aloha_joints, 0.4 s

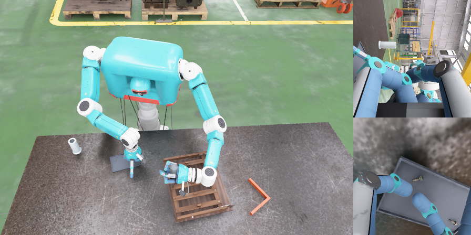R joints 75 2 -58 62 62 -95 148, 469 57 24, 0 -1 -100, 17 -99 0, 5, tips 0 -9 111, 95 0 110, 0 10 111, -96 0 109. L joints 48 41 -22 56 -41 78 -40, 585 222 184, 10 -99 1, 72 8 69, 0, tips 0 -1 113, 6 0 76, 0 -10 76, -8 0 76. Torso joints 364. Base. Camera 1047 340 1105, -65 -8 -76, -18 98 4
[0.841, 0.716, -0.388, 0.979, -0.710, 1.367, -0.699, 0.00, 0.000, -0.001, 0.113, 0.006, 0.000, 0.076, 0.000, -0.010, 0.076, -0.008, 0.000, 0.076, 1.302, 0.043, -1.018, 1.084, 1.083, -1.666, 2.579, 0.04, 0.000, -0.009, 0.111, 0.095, 0.000, 0.110, 0.000, 0.010, 0.111, -0.096, 0.000, 0.109, 0.364, 0.000, 0.000, 0.000]

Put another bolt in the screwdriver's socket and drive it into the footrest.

[0.842, 0.711, -0.388, 0.963, -0.711, 1.376, -0.709, 0.00, 0.003, -0.001, 0.112, 0.022, -0.002, 0.018, 0.004, -0.022, 0.017, -0.022, -0.004, 0.017, 1.303, 0.041, -1.017, 1.080, 1.083, -1.665, 2.578, 0.04, 0.000, -0.009, 0.111, 0.097, 0.000, 0.108, 0.000, 0.010, 0.111, -0.096, 0.000, 0.109, 0.364, 0.000, 0.000, 0.000]
